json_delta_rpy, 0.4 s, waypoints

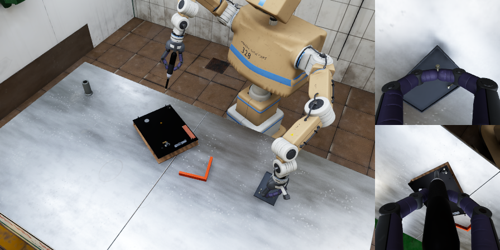R 428 -268 267, 28 0 -96, -73 65 -21, 22, tips 0 -19 145, 0 20 146. L 469 475 36, 0 0 -100, 91 -41 0, 0, tips 0 7 129, 0 -6 131. Base. Camera 1184 755 1270, -43 -50 -75, -76 65 0

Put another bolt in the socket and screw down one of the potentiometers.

{"right": {"position": {"x": -0.2, "y": -0.1, "z": 0.8}, "grip": 0.06, "thumb": {"thumb_x": 0.0, "thumb_y": 28.3, "thumb_z": -14.4}, "index": {"index_x": 0.0, "index_y": -41.1, "index_z": -25.0}}, "left": {"position": {"x": 1.0, "y": -2.1, "z": -18.5}, "thumb": {"thumb_x": 0.0, "thumb_y": -3.8, "thumb_z": -2.2}, "index": {"index_x": 0.0, "index_y": 8.0, "index_z": -5.1}}}
